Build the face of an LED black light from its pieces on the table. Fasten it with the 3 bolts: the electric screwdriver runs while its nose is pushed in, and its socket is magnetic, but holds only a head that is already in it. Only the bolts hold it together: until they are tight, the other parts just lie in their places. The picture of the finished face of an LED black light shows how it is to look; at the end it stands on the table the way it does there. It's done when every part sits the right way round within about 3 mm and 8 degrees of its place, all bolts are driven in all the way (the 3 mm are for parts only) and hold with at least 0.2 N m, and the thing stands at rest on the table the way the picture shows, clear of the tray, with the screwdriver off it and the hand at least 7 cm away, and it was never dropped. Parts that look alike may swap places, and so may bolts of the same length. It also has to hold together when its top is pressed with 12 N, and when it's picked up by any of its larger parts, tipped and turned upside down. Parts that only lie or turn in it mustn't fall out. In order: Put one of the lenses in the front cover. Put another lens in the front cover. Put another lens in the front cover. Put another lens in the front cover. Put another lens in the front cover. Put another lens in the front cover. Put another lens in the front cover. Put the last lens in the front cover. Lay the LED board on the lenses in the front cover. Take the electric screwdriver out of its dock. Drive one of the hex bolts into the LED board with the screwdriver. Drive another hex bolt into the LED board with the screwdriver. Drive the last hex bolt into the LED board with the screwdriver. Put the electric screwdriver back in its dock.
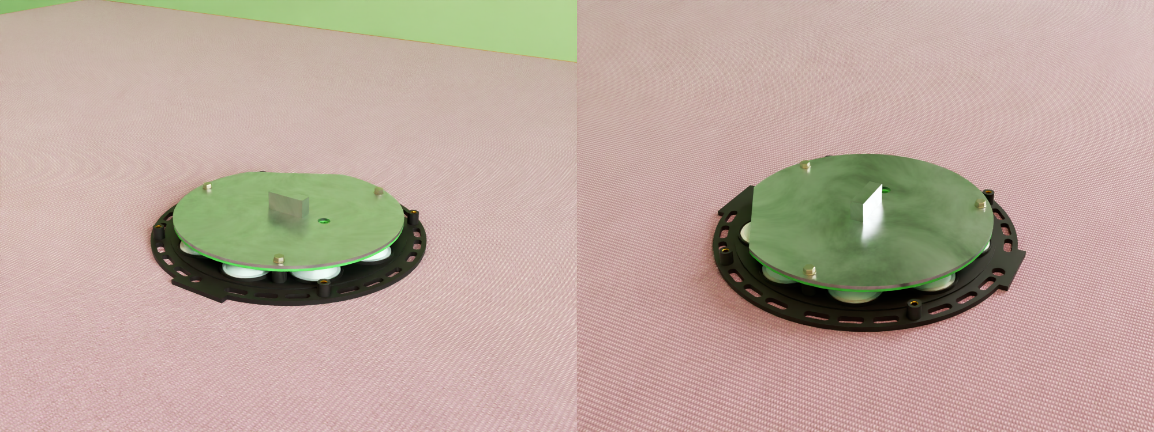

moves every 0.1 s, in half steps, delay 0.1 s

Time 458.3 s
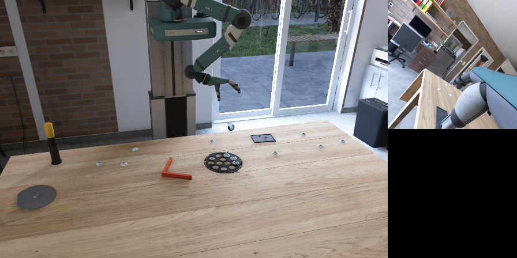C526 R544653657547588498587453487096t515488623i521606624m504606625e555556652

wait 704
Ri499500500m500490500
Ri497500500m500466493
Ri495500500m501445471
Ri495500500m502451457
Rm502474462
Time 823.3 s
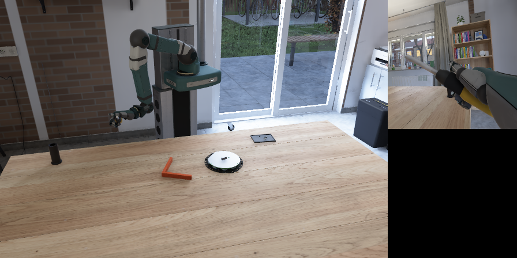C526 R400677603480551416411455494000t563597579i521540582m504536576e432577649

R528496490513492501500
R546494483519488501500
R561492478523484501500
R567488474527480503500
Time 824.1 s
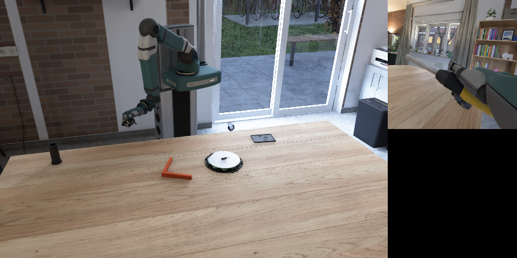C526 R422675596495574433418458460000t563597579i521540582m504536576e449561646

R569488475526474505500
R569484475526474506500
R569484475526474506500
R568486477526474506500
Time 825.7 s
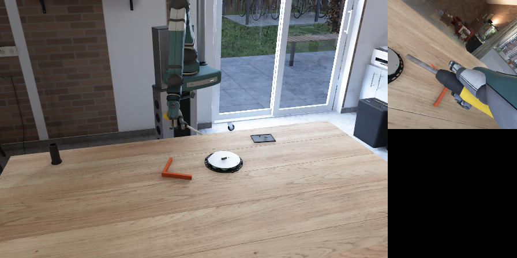C526 R478669581500600495487495401000t563597579i521540581m504536576e482541655

R576498484516468509500
R576500489516468509500
R578500490516470509500
R579500492516470509500
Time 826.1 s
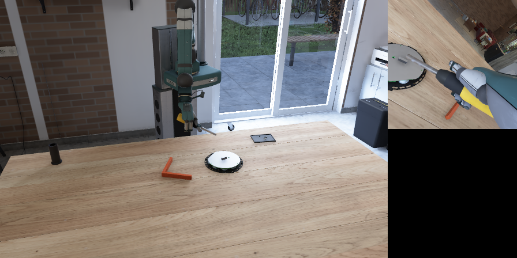C526 R494669578491599508514509401000t563597579i521540581m504536576e490542652

R582502496514468508500
R582504496514468508500
R581506497514468508500
R582506500514468508500
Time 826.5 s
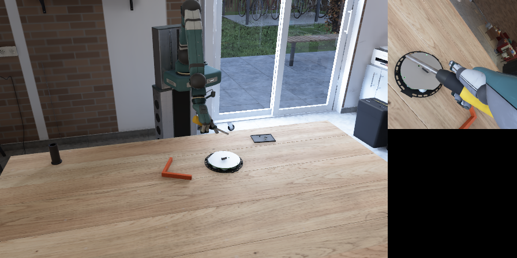C526 R510670576481597516536522409000t563597579i521540581m504536576e498546649

R584506503512468507500
R584506507512468507500
R582510511512468507500
R584512512512468507500
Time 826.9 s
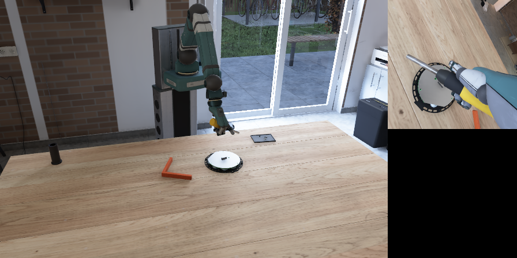C526 R525671577472594519553532421000t563597579i521540581m504536576e504549647

R583514513511468509500
R586514517511466509500
R587512519511466509500
R587512521511468509500
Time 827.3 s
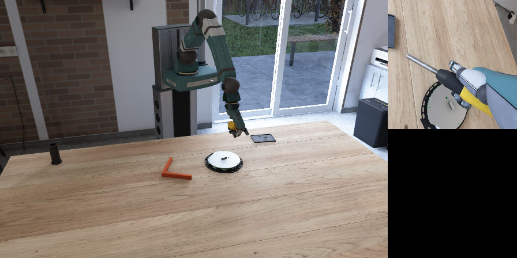C526 R544675580459589519569544443000t563597579i521540581m504536576e517557644

R585514525511468509500
R583516529511468509500
R583518530511468509500
R581524534510468508500
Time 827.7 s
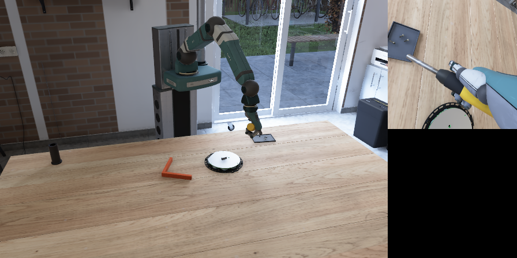C526 R559677584450585516577553463000t563597579i521540581m504536576e525564643

R578532537510468508500
R560548532508474506500
R540562523505482504500
R521556513504490502500
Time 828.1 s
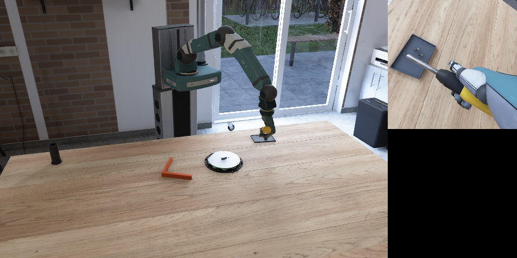C526 R575685591441580510579559485000t563597579i521540581m504536576e537575644

R508540506
R500520500
R498506499
hold
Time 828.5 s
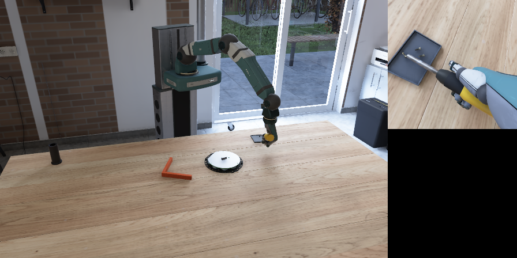C526 R578694593440580508579561490000t563597579i521540581m504536576e540583643

hold
hold
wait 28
R495500502
R488504503
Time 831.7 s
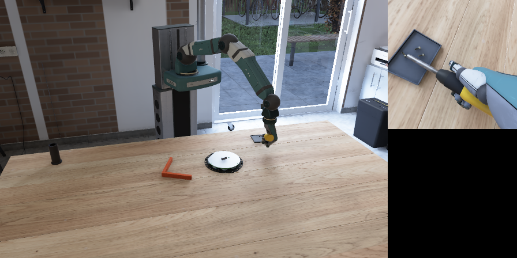C526 R577694593440580508579560490000t563597579i521540581m504536576e540582643

R486504503
R488504503
R494506510
R498506514
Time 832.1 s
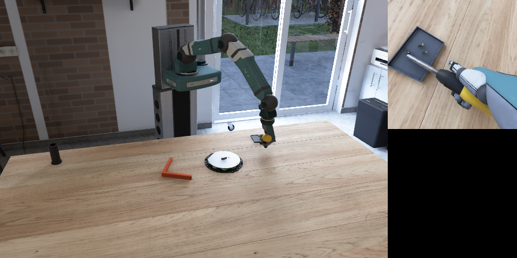C526 R575696594440580508579560490000t563597579i521540581m504536576e539581642

R502504510
R503502503
R502500501
R504496502
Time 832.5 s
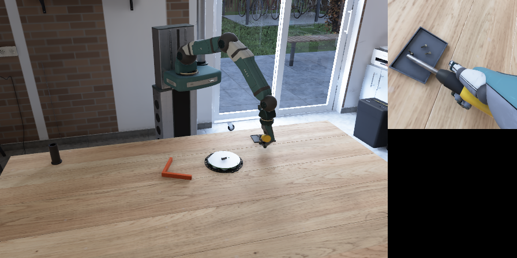C526 R575697596440580508579560490000t563597579i521540581m504536576e539581643

R509492499
R514490497
R510494498
hold
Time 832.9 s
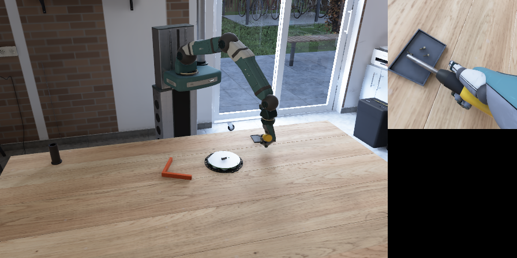C526 R577696595440580508579560490000t563597579i521540581m504536576e540582643

R499498497
R498496495
R498496490
R501496487
